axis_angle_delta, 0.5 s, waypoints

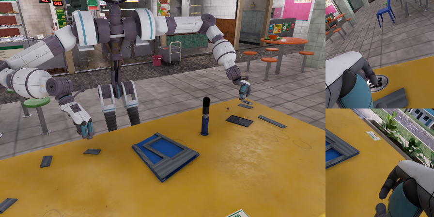R 597 -324 930, 0 -1 -100, 94 34 0, 2, tips 24 42 133, 27 75 136, 9 55 93. L 403 824 824, 14 7 -99, 35 -94 -2, 27, tips 24 -25 133, 25 -91 135, 8 -54 93. Base. Camera 1529 -368 1458, -83 38 -42, 43 90 -3

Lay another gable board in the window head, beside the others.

right gripper: 0.2; thumb: 0.0 0.0 0.0; index: 0.0 0.0 0.0; middle: 0.0 0.0 0.0
left position: 0.3 0.2 -7.0; rotation: 0.71 -0.03 -0.70 0.7; thumb: 0.0 0.0 0.0; index: 0.0 0.0 0.0; middle: 0.0 0.0 0.0
base: 0.0 0.0 0.0
